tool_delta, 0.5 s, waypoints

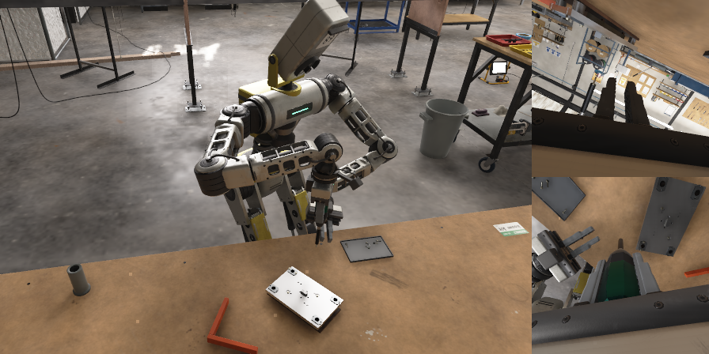R 167 696 841, 2 100 -1, -30 0 -95, 35. L 203 836 897, -4 17 -98, 98 20 0, 14. Base. Camera 925, 1 57 82, 100 -2 0

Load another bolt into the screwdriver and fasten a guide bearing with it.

R446593528500500500490 L500531490480516424503 B500500500
